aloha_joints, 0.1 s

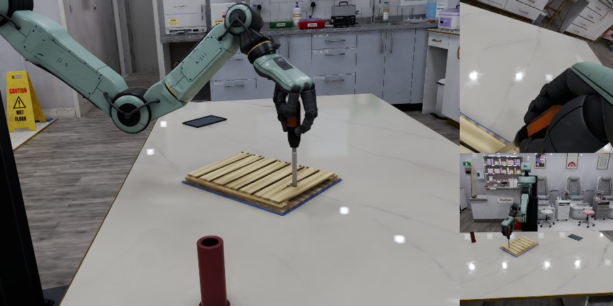R joints -5 43 90 -21 -100 27, 775 5 170, 1 0 -100, 86 -52 0, 19, tips 21 37 148, 31 74 150, 9 77 149, -13 51 67. Torso joints 517. Base. Camera 870 -999 445, -23 92 -32, 97 22 -5
[-0.090, 0.743, 1.566, -0.373, -1.746, 0.463, 0.17, 0.021, 0.037, 0.148, 0.031, 0.074, 0.150, 0.009, 0.077, 0.149, -0.013, 0.051, 0.067, 0.517, 0.000, 0.000, 0.000]

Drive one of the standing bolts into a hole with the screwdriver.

[-0.090, 0.742, 1.564, -0.373, -1.744, 0.464, 0.04, 0.025, 0.075, 0.132, 0.028, 0.055, 0.142, 0.007, 0.059, 0.140, -0.013, 0.051, 0.067, 0.517, 0.000, 0.000, 0.000]
